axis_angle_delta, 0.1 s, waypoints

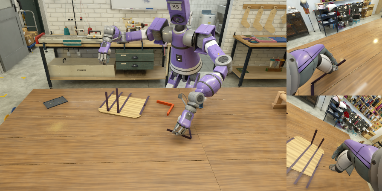R 541 -330 1039, 0 0 -100, 97 26 0, 21, tips 15 29 124, 21 65 125, 4 65 125, -12 66 122. L 680 297 815, 18 -39 -90, -91 -41 0, 0, tips 15 -40 124, 21 -53 125, 4 -52 125, -13 -50 121. Base. Camera 1501 625 1547, -72 -48 -50, -56 83 2

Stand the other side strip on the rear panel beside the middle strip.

right position: 0.0 0.0 0.0; rotation: -0.07 -0.04 -1.00 0.5; gripper: 2.1; thumb: 0.0 0.0 0.0; index: 0.0 0.0 0.0; middle: 0.0 0.0 0.0; ring: 0.0 0.0 0.0
left position: -0.8 2.0 2.6; rotation: -0.92 -0.40 0.00 17.9; thumb: 0.1 -1.2 -0.4; index: 0.0 0.7 -0.3; middle: 0.0 0.2 -0.1; ring: 0.0 0.3 0.0
base: 0.0 0.0 0.0
